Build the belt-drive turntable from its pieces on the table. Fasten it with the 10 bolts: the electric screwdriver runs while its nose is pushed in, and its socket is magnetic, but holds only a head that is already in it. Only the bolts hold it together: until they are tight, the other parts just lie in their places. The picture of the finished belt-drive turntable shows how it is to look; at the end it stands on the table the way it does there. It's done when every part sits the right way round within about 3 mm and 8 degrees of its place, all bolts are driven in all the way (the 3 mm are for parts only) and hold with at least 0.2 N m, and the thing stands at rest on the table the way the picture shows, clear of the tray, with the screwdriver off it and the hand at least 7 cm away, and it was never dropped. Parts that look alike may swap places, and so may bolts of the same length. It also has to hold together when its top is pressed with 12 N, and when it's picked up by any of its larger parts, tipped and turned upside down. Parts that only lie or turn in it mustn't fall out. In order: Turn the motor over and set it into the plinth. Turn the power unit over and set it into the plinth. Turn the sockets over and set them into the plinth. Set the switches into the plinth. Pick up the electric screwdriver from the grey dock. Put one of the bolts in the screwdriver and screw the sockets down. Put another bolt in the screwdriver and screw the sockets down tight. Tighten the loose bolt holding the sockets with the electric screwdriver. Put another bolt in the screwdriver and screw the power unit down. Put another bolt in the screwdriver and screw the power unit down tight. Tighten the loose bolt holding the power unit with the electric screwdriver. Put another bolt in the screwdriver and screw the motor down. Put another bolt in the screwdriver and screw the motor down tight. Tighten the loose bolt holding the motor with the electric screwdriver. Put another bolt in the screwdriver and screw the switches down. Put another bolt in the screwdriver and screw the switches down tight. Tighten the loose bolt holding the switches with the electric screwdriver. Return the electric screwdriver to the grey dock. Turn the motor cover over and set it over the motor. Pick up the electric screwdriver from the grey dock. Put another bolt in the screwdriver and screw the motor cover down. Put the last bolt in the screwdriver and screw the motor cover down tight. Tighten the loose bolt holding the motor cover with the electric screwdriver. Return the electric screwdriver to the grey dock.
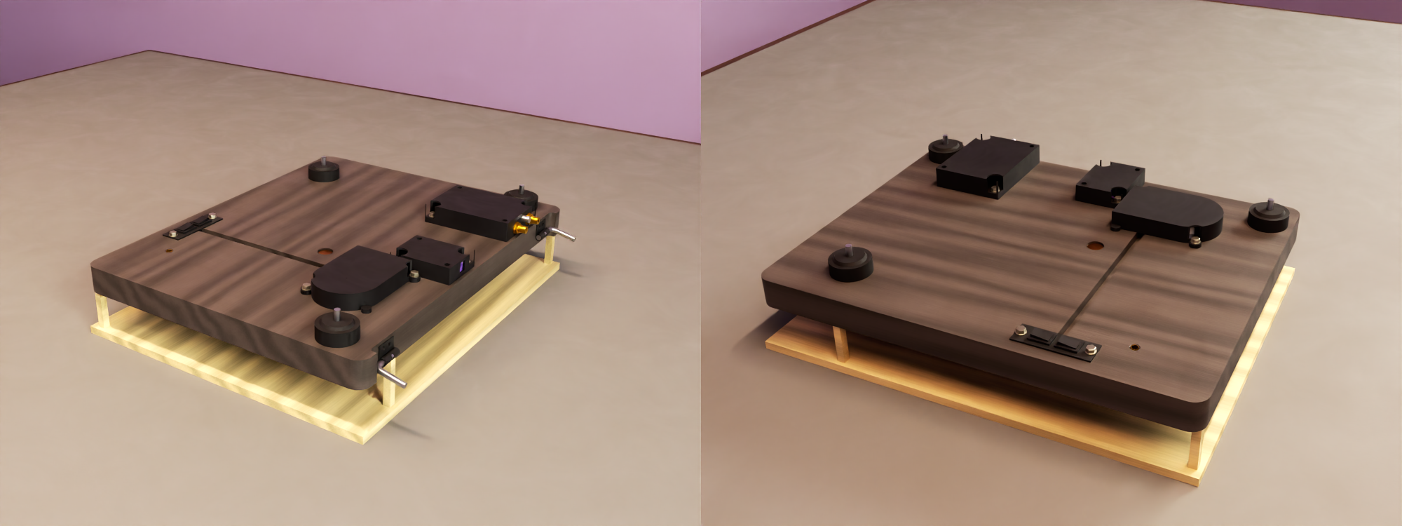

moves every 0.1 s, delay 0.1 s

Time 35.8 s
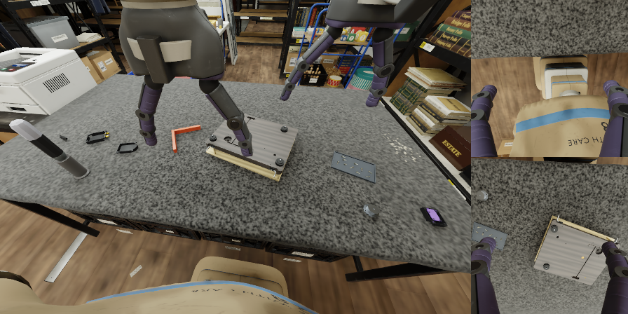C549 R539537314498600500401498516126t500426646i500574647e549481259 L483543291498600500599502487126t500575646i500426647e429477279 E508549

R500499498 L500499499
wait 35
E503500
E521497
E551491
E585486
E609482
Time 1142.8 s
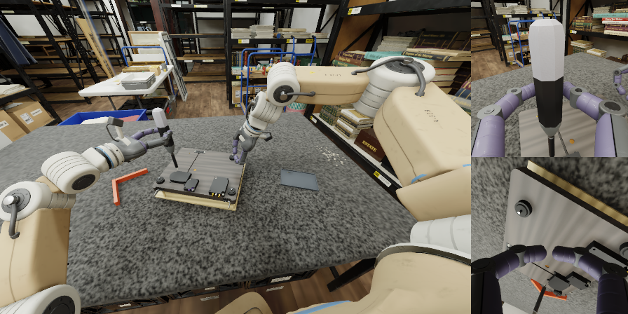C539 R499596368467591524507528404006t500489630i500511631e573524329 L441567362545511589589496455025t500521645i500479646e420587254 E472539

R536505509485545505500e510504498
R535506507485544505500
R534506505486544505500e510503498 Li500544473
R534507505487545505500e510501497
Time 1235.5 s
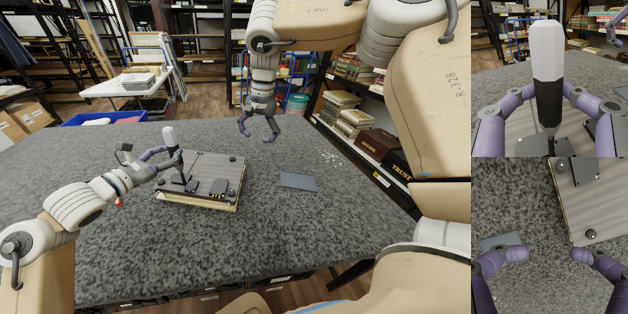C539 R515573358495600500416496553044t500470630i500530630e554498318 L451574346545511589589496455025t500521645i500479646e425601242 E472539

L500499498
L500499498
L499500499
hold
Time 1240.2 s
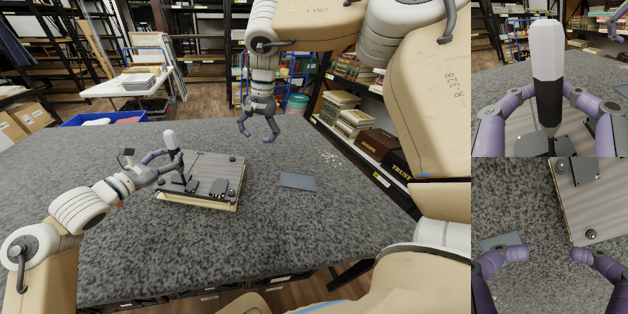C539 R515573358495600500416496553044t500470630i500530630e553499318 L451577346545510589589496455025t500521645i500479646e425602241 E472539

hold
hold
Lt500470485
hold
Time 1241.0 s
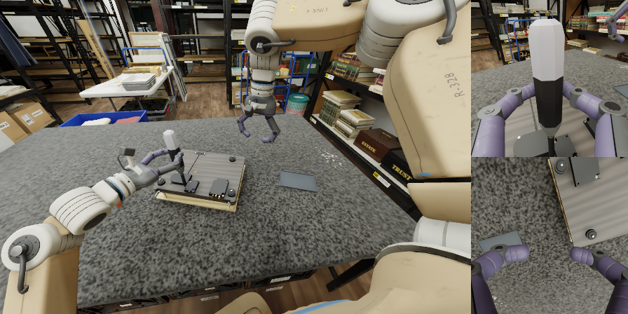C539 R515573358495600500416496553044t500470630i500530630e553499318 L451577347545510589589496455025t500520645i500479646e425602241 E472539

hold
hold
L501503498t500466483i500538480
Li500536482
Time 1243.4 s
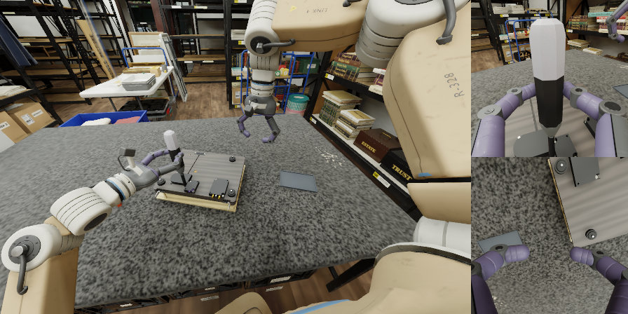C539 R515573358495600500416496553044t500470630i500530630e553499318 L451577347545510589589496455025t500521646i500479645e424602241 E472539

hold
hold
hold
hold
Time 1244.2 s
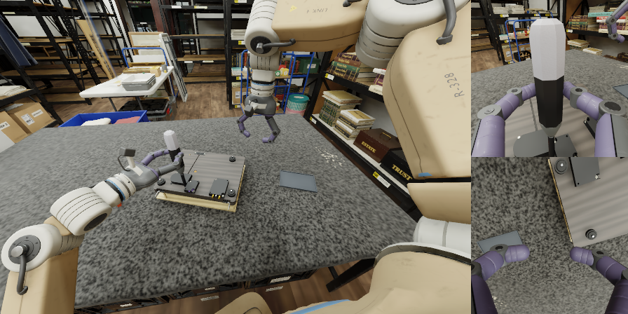C539 R515573358495600500416496553044t500470630i500530630e553499318 L451577347545510589589496455025t500521646i500479645e424602241 E472539

hold
Li500542476
L500502498
L500498498
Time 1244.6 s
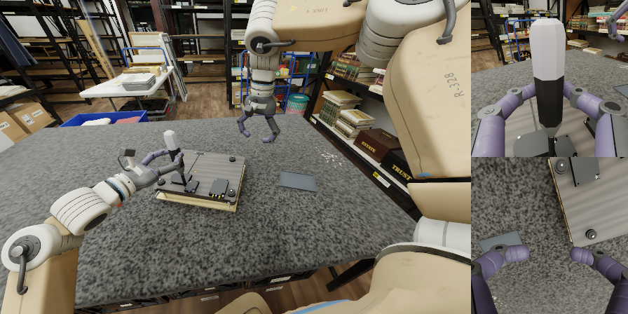C539 R515573358495600500416496553044t500470630i500530630e553499318 L451577347545510589589496455025t500521646i500479645e424602241 E472539

L499493499
L499488499
L498484501
L494481506
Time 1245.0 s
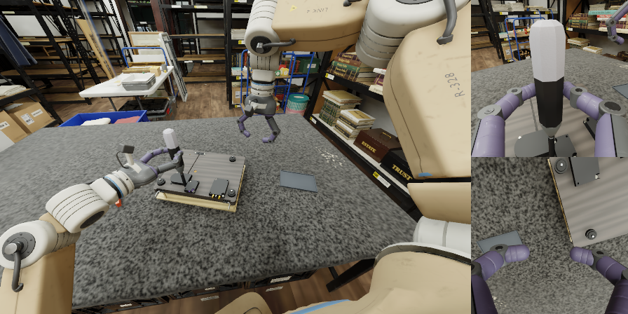C539 R515573358495600500416496553044t500470630i500530630e553499318 L451575346545511589589496455025t500521646i500479645e423601241 E472539

L490489512
L485494517
L483498519
L482498521501500501500
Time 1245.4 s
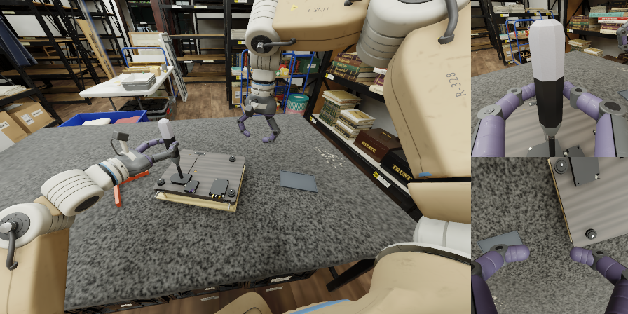C539 R515573358495600500416496553044t500470630i500530630e554498318 L446571353545511589589496455025t500521645i500479646e420596247 E472539

L484498519
L487500515
L491502510
L496503503
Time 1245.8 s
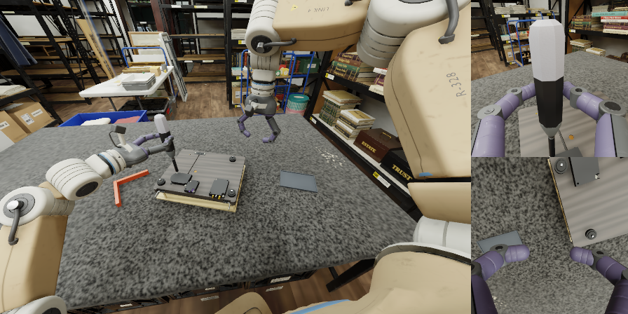C539 R515573358495600500416496553044t500470630i500530630e554498317 L440572362545511588589497455025t500521645i500479646e416589251 E472539

L499503499
L500500498500499500500
hold
L500498498
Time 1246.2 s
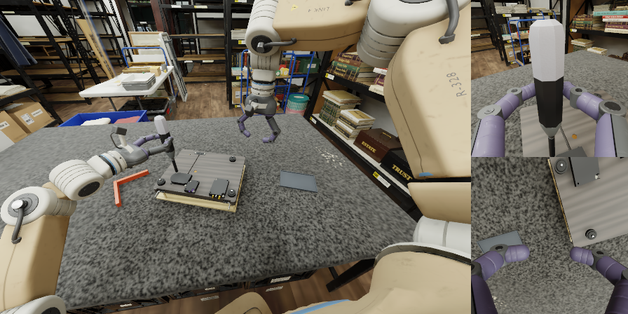C539 R515573358495600500416496553044t500470630i500530630e554498318 L440573362545511589589497455025t500521645i500479646e415589252 E472539

hold
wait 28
L499499499
L499500499
L500500498
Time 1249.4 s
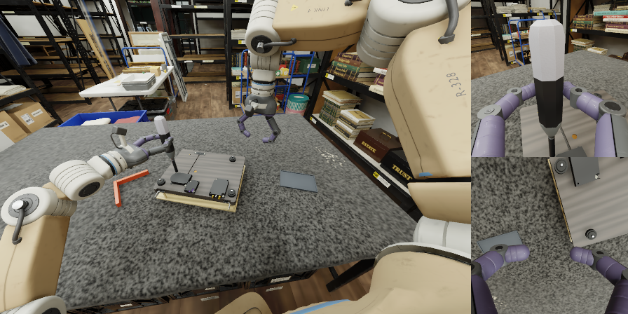C539 R515573358495600500416496553044t500470630i500530630e554498318 L440574363545511589589497455025t500521645i500479646e415589251 E472539

hold
L500499498
L500500498
hold
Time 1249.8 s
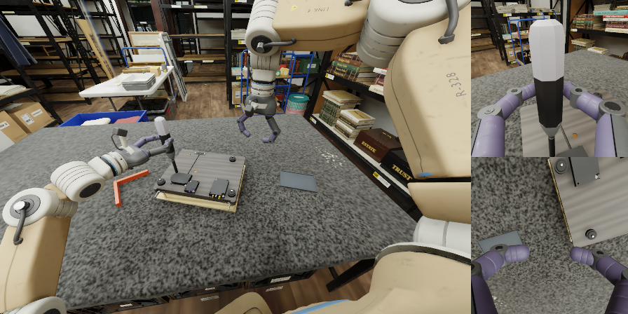C539 R515573358495600500416496553044t500470630i500530630e554498318 L440575362545511589590497456025t500521645i500479646e415590251 E472539

L500499498
L500499498
L500499498
L500498498
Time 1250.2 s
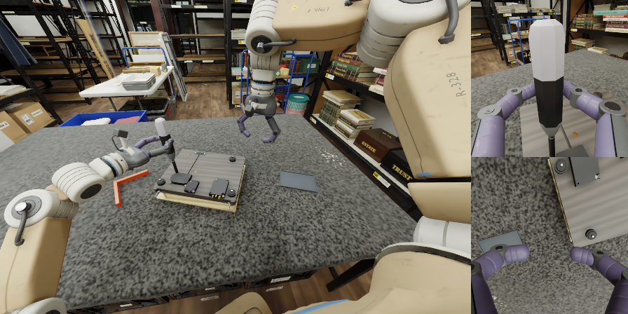C539 R515573358495600500416496553044t500470630i500530630e554498318 L440575362545511589590497456025t500521645i500479646e416590251 E472539

Li500542477
hold
Li500542476
Li500543475
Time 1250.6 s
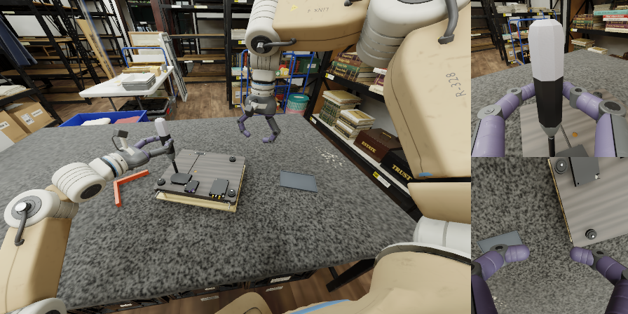C539 R515573358495600500416496553044t500470630i500530630e554499318 L440575362545511589590497456025t500520645i500478646e416590251 E472539

hold
hold
hold
hold
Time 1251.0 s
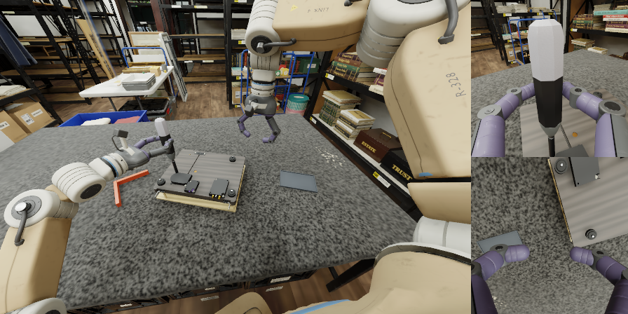C539 R515573358495600500416496553044t500470630i500530630e554499318 L440575362545511589590497456025t500520645i500478646e416590251 E472539

hold
hold
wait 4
L500497498
hold
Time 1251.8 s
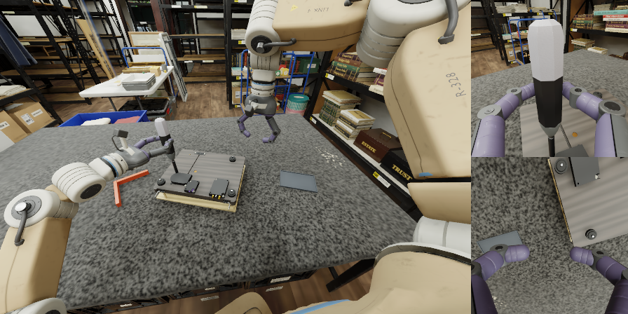C539 R515573358495600500416496553044t500470630i500530630e554499318 L440575362545511589590497456025t500520645i500478646e416590251 E472539

L500496498
L500496497
hold
hold
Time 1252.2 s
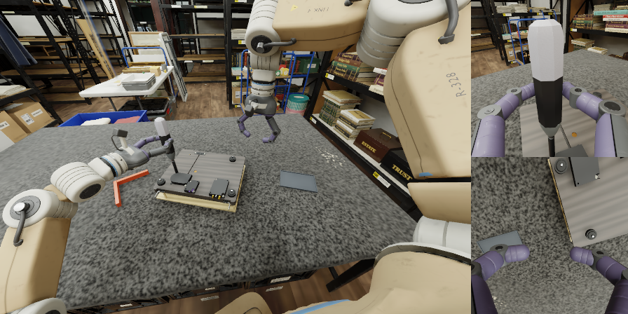C539 R515573358495600500416496553044t500470630i500530630e554498318 L440575362545511589589497455025t500520645i500478646e416590251 E472539

L500498498
hold
L500499498
hold
hold
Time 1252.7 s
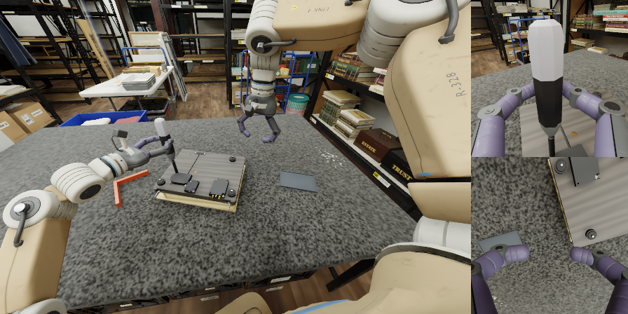C539 R515573358495600500416496553044t500470630i500530630e554498318 L440575362545511589590497456025t500520645i500478646e416590251 E472539

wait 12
L500500498
L500503498
L500504499
L500505499
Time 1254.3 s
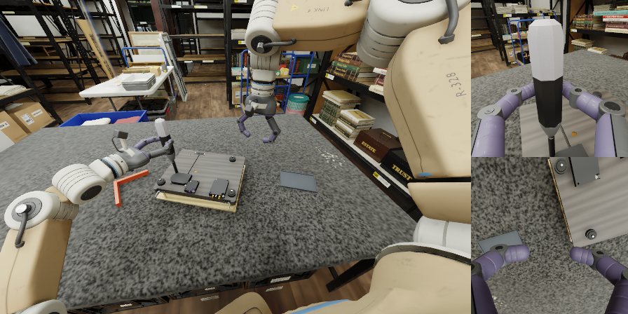C539 R515573358495600500416496553044t500470630i500530630e554499318 L440576362545510589590497455025t500520645i500478646e416591251 E472539

hold
hold
L499502498
L500503498
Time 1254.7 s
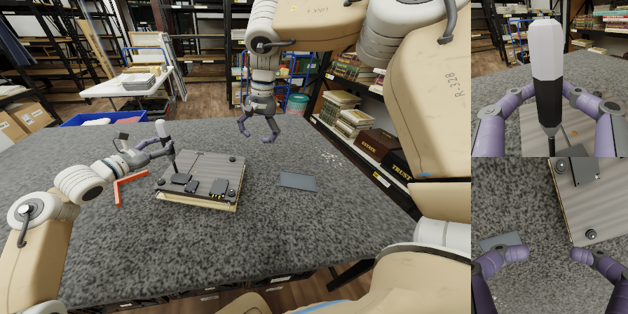C539 R515573358495600500416496553044t500470630i500530630e553499318 L440577362545510589589497455025t500520645i500478646e416591251 E472539

L500504498
hold
hold
hold
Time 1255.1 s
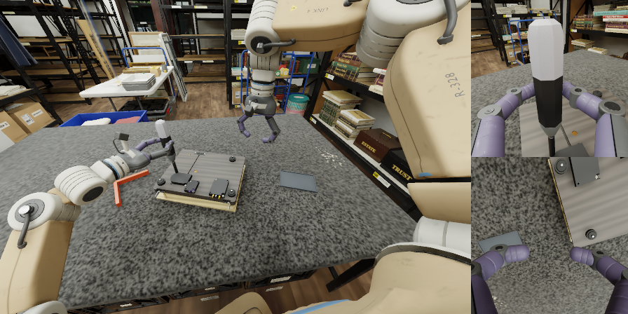C539 R515573358495600500416496553044t500470630i500530630e553499318 L440577362545510589589497455025t500520645i500478646e416591250 E472539

L500504498
hold
hold
hold
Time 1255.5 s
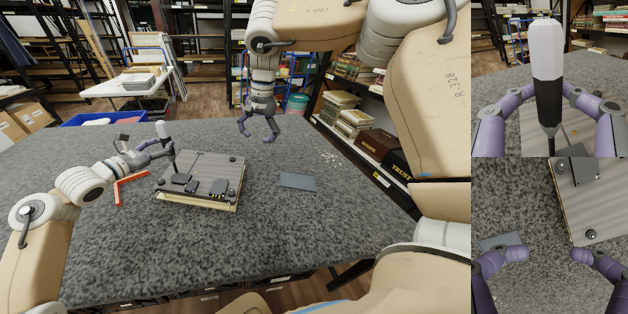C539 R515573358495600500416496553044t500470630i500530630e553499318 L440577362545510589589497455025t500520645i500478646e416591250 E472539

hold
L500504498i500540479
Lt500466482i500538480
Li500542476
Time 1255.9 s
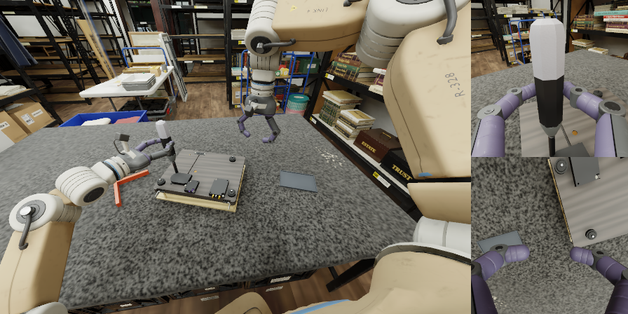C539 R515573358495600500416496553044t500470630i500530630e553499318 L440578362544510589590497456025t500521646i500479646e416592250 E472539

Lt500469484
hold
hold
hold
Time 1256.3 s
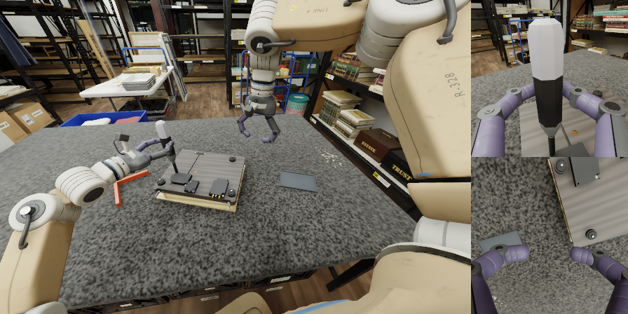C539 R515573358495600500416496553044t500470630i500530630e553499318 L440577362545510589590497456025t500520645i500478646e416591250 E472539

L500504499
hold
hold
hold
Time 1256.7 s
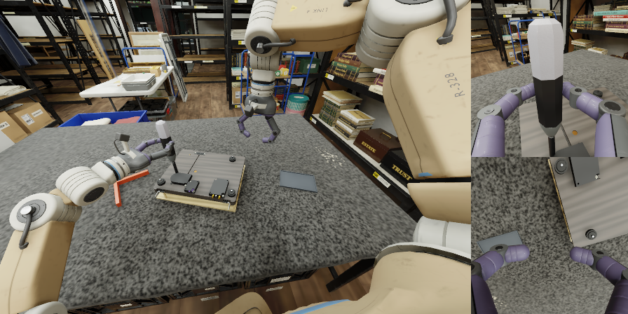C539 R515573358495600500416496553044t500470630i500530630e553499318 L440578362545510589590497455025t500520645i500478646e416591250 E472539

hold
hold
Le507500502
hold
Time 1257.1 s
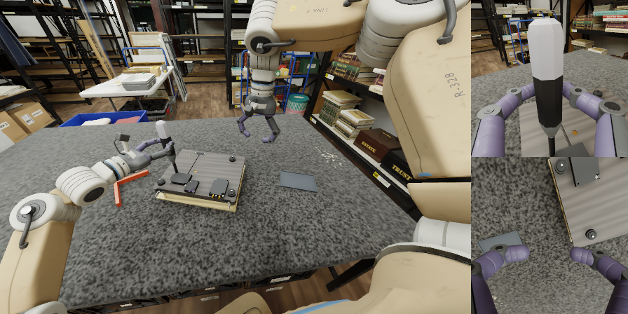C539 R515573358495600500416496553044t500470630i500530630e553499318 L440578362545510589590497455025t500520645i500478646e416591250 E472539

L500503498
L499500498
L499497498
L499493498
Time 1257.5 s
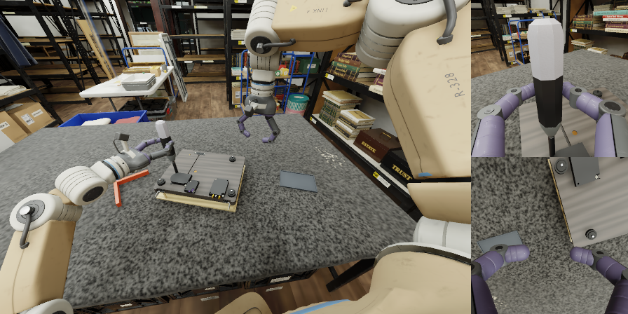C539 R515573358495600500416496553044t500470630i500530630e553499318 L440577362545510589589497455025t500520645i500478646e418591251 E472539

L499489498
L500483498
L501480498
L500484498
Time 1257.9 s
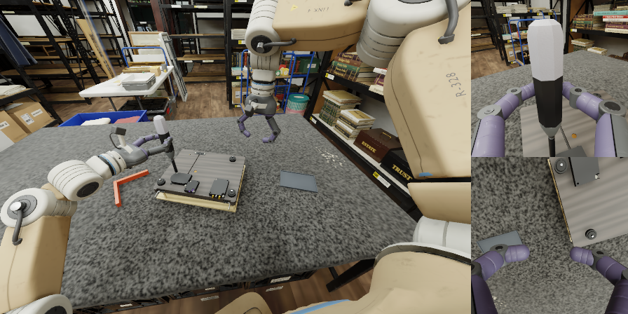C539 R515573358495600500416496553044t500470630i500530630e554499317 L440572362545511589589497455025t500520645i500478646e417590252 E472539

L500489498
L500493498
hold
hold
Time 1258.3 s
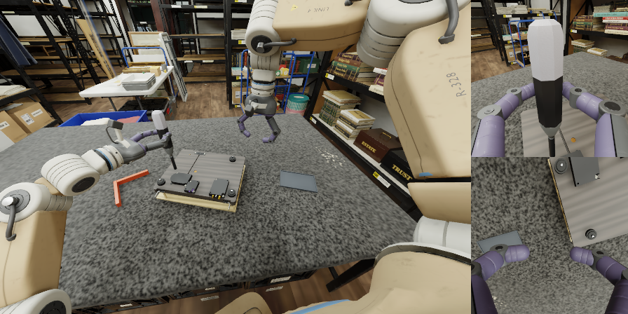C539 R515573358495600500416496553044t500470630i500530630e554498318 L440569362545511589590497456025t500520645i500478646e417588253 E472539

Lt500470485
hold
hold
hold
hold
hold
hold
hold
hold
hold
Li500544475
hold
hold
hold
hold
hold
hold
hold
hold
hold
hold
hold
Li500544474
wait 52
E505499
E524498
E552495
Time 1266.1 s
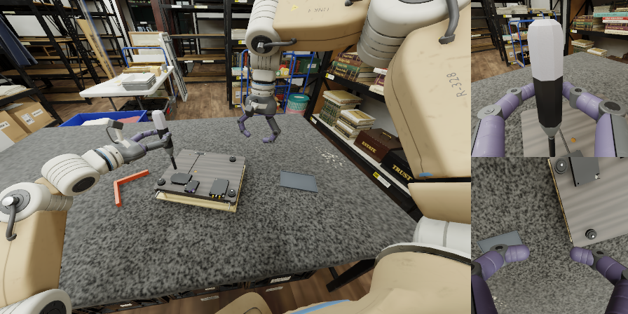C539 R516573357495600500416496554044t500470630i500530630e554499317 L440569362545511589589497455025t500520645i500478646e417588253 E473539

E584491
E613488
E636486
E649485
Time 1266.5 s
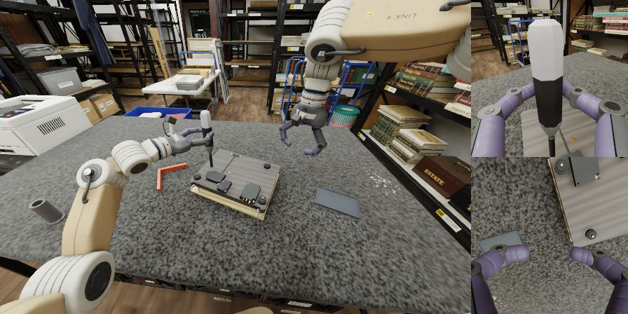C537 R554574345495600501436496577044t500470630i500530630e578499295 L483570373570511571571497430025t500520645i500478646e428589276 E490537

E651484
E643485
E624487
E596490
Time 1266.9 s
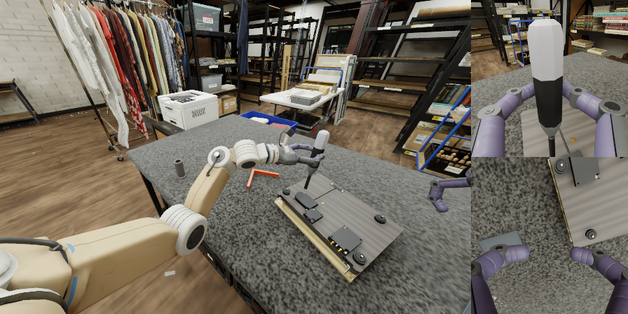C534 R612576286497600504496496600044t500470630i500530630e601501231 L573571350598511514514497401025t500520645i500478646e470590307 E528533

E563493
L498498500
hold
hold
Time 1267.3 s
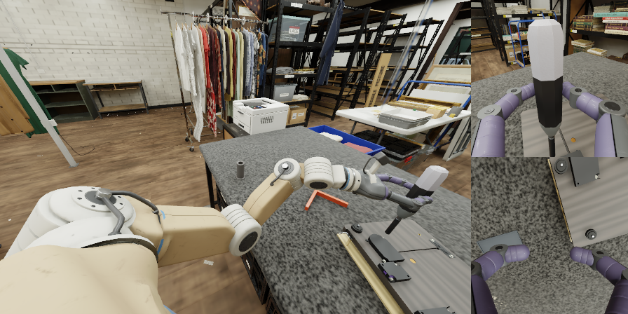C531 R625576243498600505529496596044t500470630i500530630e596501196 L609572318597511480481497402025t500520645i500478646e498591311 E547531

hold
Li500544473
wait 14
L498497500
L494495505500499500500
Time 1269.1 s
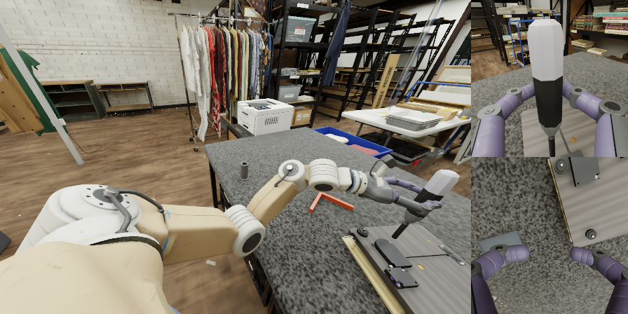C531 R625576241499600505531496595044t500470630i500530630e596501194 L610572316597511479479497402025t500520645i500478646e499591311 E548531

L489493511499498500500
L482491519498496500500
L477489526498494500500
L473487532498493500500
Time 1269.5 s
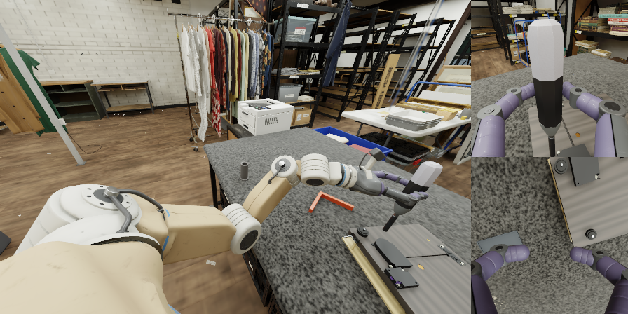C531 R625576241498600505531496595044t500470630i500530630e596501194 L605570323598511483484495401025t500520645i500478646e497592313 E548531

L471486534497493500500
L470486536497492500500
L469485537497492500500
L469485536497492501500
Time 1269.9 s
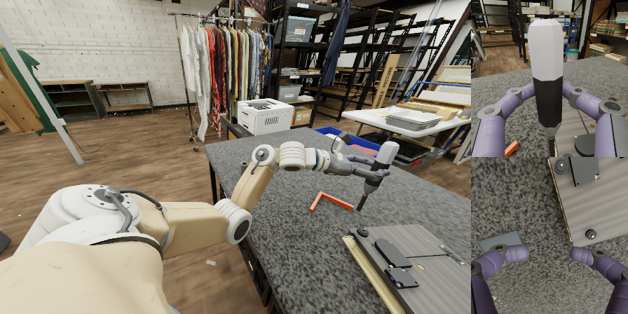C531 R625576241498600505531496595044t500470630i500530630e596501194 L593565339599511495496491400025t500520645i500478646e492592318 E548531

L469485536497492501500
L469486535497492500500t500471486
L467487534498492500500e478494522
L465490532499493500500
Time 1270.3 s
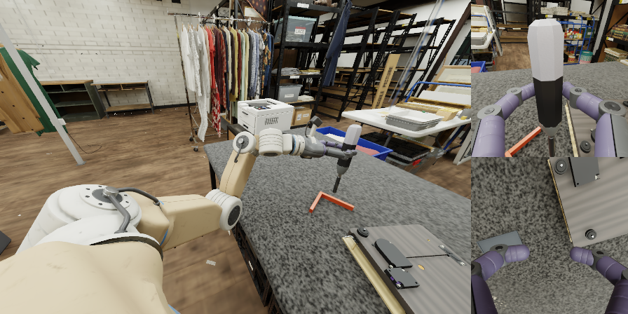C531 R625576241499600505531496595044t500470630i500530630e596501194 L581560353599512505506487401025t500520645i500478646e486590326 E548531

L464492532500493500500e468496522
L464494531500493500500
L462493531500493500500e467495517
L463493530501493500500
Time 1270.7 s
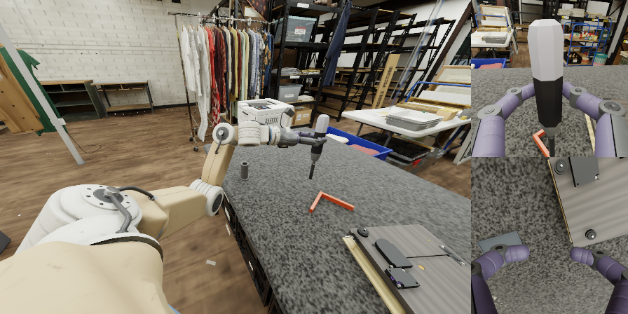C531 R625576241499600504531496595044t500470630i500530630e596501194 L564557370598512517519486403025t500520645i500478646e473589336 E548531

L463494531501493500500e471494512
L462495531501493500500
L462496529501493500500
L461498528501494500500e469495506
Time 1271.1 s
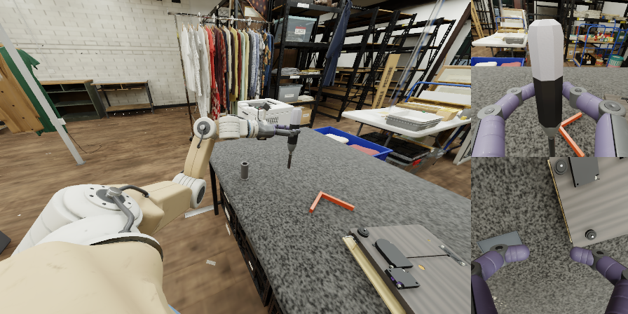C531 R625576241499600504531496595044t500470630i500530630e596501194 L548555385595512527529487405025t500520645i500478646e460587341 E548531

L460500527502494501500
L460502526503494501500
L460504526504494501500
L460504525504495501500
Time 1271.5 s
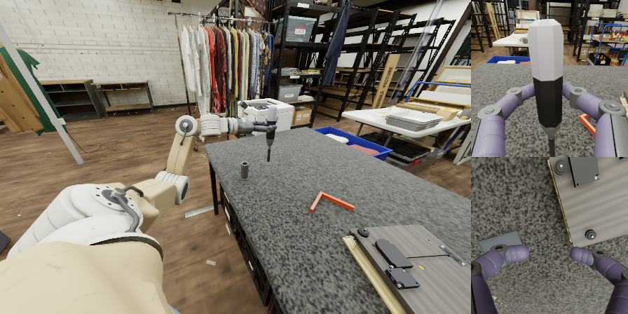C531 R625576241499600504531496595044t500470630i500530630e596501194 L530557398593512536537491408025t500520645i500478646e447585343 E548531

L460504524504495501500
L460505523504494501500
L465507520503495501500
L478511512502497500500
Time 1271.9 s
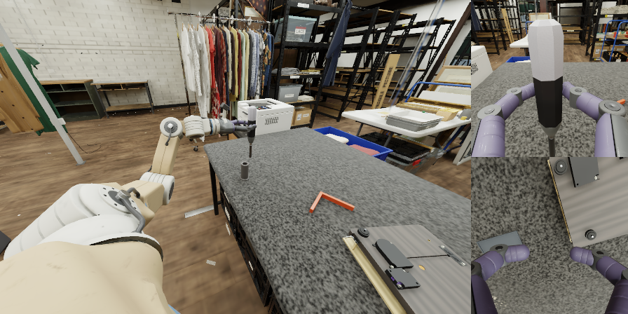C531 R625576241499600504531496595044t500470630i500530630e596501194 L513560410589511544544497410025t500520645i500479646e436585342 E548531

L490514505501498500500
L499512500
L501507498
L500503498
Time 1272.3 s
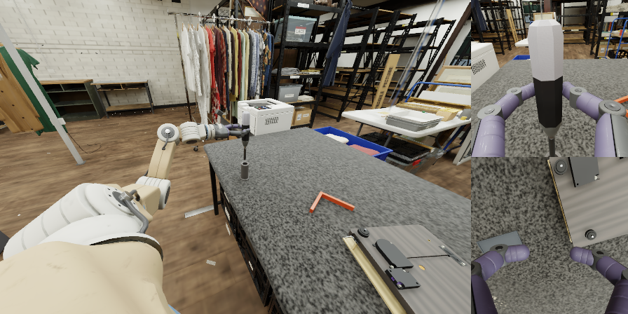C531 R625576241499600504531496595044t500470630i500530630e596502194 L509566413588510546546498411025t500520645i500479646e433587339 E548531

hold
hold
hold
hold
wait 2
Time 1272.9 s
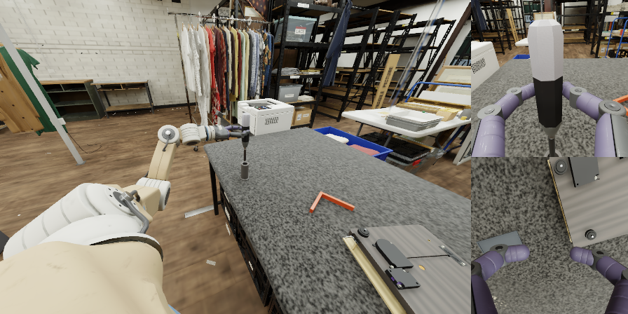C531 R625576241499600504531496595044t500470630i500530630e596502194 L509567413588510546546498411025t500520645i500479646e433588339 E548531

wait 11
L500498498
L500501498
L500506497
L500512498
L501518498
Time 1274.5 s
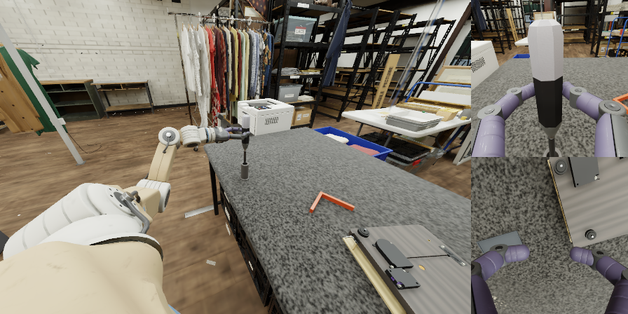C531 R625576241499600504531496595044t500470630i500530630e596502194 L509570412588510546546498411025t500520645i500479646e433589338 E548531

L501523498
L500526498
L500526499
L500526498
